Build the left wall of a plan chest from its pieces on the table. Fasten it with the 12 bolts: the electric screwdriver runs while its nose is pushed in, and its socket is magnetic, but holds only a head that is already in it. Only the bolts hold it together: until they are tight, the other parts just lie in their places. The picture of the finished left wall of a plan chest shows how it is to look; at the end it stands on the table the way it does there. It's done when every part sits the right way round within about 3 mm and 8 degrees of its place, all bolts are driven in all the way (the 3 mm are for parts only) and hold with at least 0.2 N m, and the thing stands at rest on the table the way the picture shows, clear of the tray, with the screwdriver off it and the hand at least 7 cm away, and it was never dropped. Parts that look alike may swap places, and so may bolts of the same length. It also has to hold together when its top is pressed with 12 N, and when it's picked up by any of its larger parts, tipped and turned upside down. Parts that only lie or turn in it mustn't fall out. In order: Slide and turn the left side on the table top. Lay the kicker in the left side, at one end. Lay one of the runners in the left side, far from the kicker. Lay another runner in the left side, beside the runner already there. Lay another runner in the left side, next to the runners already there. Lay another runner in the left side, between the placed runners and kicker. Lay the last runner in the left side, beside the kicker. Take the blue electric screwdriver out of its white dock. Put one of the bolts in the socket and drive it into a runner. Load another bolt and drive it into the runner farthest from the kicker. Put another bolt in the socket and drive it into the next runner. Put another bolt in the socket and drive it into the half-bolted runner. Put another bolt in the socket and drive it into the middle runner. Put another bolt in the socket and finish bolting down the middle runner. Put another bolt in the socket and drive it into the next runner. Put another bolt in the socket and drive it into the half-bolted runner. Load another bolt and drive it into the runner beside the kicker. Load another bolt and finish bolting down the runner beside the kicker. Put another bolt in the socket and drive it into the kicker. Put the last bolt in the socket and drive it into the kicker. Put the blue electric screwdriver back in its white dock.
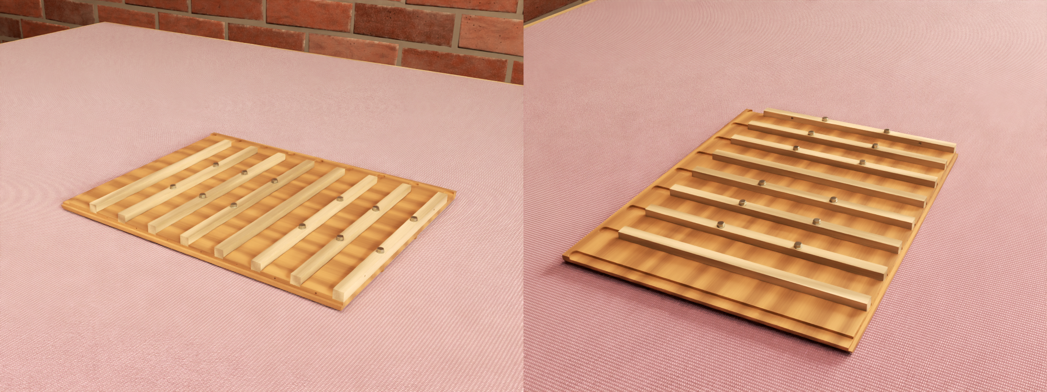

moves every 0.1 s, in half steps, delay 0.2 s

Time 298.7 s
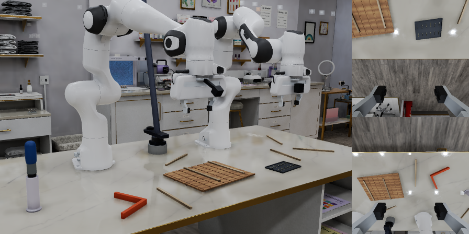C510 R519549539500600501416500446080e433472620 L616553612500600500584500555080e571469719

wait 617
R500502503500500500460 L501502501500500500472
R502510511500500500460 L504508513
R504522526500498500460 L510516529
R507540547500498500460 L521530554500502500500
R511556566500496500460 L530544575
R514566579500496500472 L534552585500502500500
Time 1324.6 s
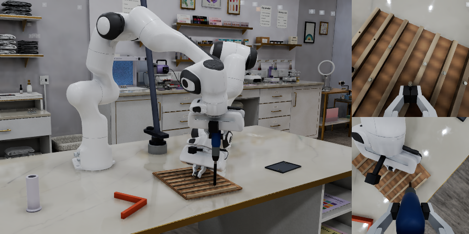C510 R538579573510594534596500472034e445477618 L521624595465581453420501560002e567503673

R499510501
hold
hold
R500510500
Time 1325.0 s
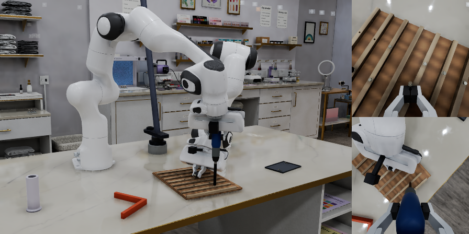C510 R538580573510594534596500472034e446477618 L521624595465581453420501560002e567503673

hold
hold
hold
R499510501
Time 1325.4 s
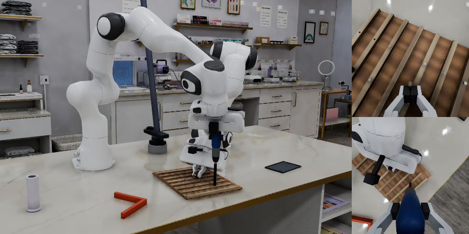C510 R538580573509594534596501472034e446477618 L521624595465581453420501560002e567503673

hold
hold
hold
R499510501
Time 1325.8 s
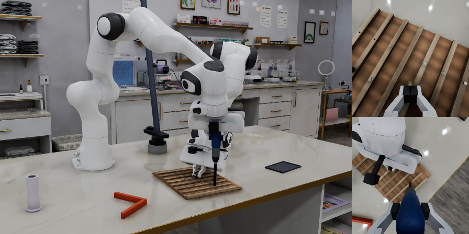C510 R538580573510594534596500472034e446477618 L521624595465581453420501560002e567503673

hold
hold
hold
hold
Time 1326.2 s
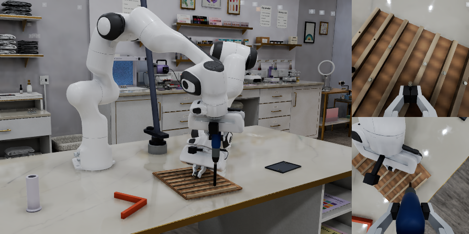C510 R538580573510594533596500472034e446477618 L521624595465581453420501560002e567503673

hold
hold
hold
hold
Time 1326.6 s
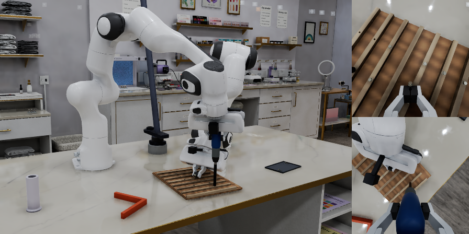C510 R538580573510594533596500472034e446477618 L521624595465581453420501560002e567503673

hold
hold
hold
hold
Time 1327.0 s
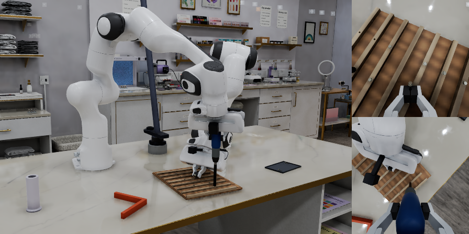C510 R538580573510594533596500472034e446477618 L521624595465581453420501560002e567503673

hold
hold
hold
hold
